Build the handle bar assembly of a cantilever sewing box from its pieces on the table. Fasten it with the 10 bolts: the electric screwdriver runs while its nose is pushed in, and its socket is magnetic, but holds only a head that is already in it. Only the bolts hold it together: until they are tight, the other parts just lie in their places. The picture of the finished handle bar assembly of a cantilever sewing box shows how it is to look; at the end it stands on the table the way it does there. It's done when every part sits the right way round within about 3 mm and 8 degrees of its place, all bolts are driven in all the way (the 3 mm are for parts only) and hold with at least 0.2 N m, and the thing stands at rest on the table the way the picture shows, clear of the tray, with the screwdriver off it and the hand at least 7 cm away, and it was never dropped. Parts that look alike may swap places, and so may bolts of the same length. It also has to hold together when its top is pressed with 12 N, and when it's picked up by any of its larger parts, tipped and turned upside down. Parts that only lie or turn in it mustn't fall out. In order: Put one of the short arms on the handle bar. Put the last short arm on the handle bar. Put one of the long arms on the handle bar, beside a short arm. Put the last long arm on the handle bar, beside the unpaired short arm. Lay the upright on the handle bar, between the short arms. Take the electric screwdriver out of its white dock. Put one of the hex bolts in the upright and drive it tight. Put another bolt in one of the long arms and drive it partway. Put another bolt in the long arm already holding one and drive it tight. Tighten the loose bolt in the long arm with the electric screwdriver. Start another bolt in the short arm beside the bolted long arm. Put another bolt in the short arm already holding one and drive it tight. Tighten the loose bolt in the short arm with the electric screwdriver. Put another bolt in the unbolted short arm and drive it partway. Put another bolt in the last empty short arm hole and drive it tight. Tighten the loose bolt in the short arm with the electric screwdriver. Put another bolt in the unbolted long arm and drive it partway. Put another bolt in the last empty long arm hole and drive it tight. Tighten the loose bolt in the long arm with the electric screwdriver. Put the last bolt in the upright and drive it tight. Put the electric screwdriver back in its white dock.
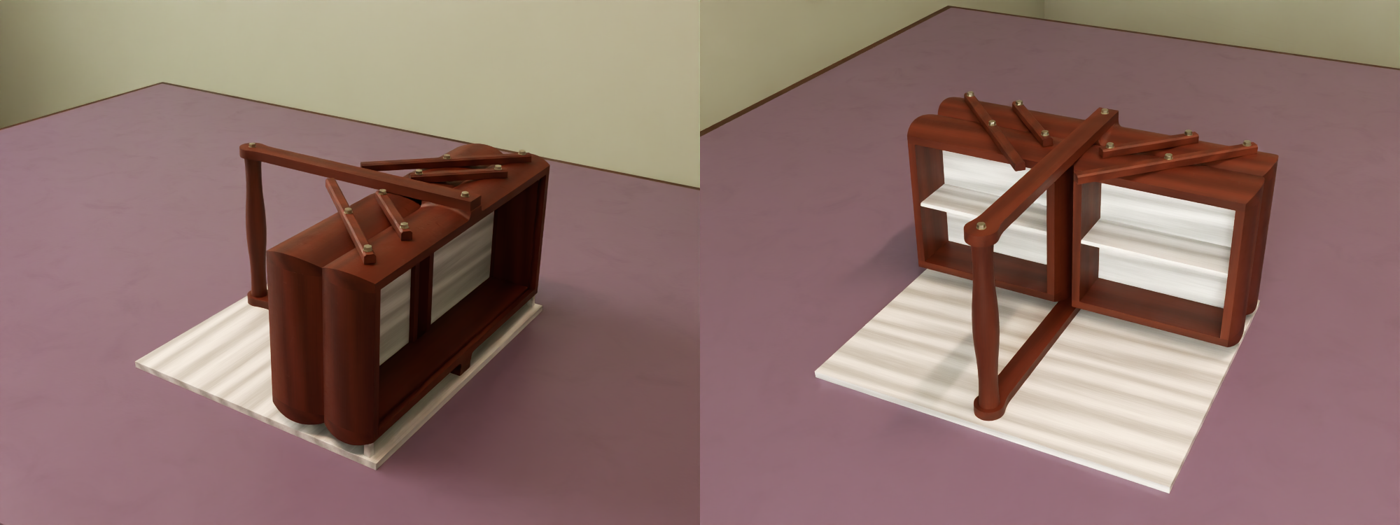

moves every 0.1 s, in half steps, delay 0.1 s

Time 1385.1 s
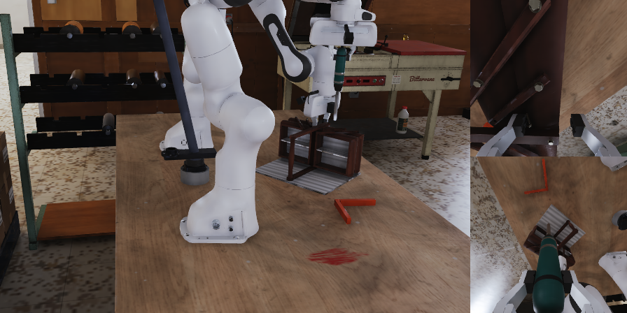C520 R584558634500600500400500504030e491504558 L584628696498600498565503576054e496509732

hold
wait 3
L502498500502500499500
L502496500505500495500
L502496500508500492500
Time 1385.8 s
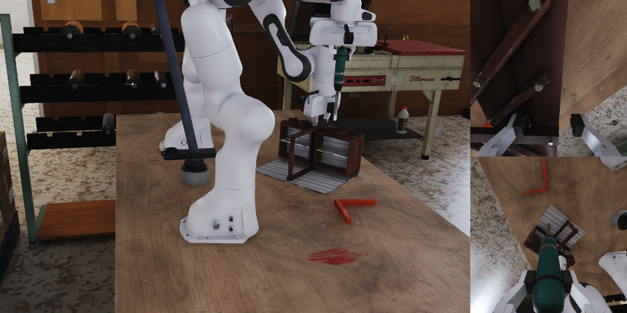C520 R584558634500600500400500504030e491504558 L584628696498600498565503576054e496509732

L502496500508500492500
L501498502508500494500
L501496502505500495500
L501498502505500495500
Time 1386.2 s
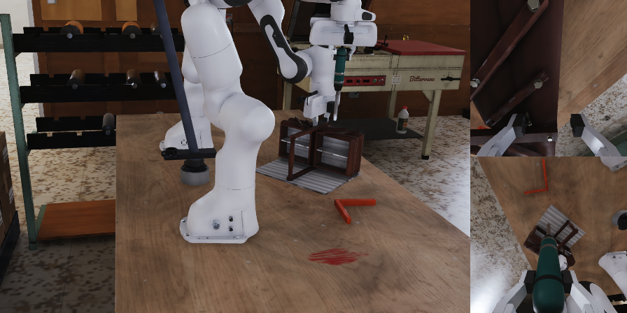C520 R584558634500600500400500504030e491504558 L585628696503600504565495576054e495508731

L501496502506500493500
L502498500508500494500
L504496501508500494500
L501498502507500496500
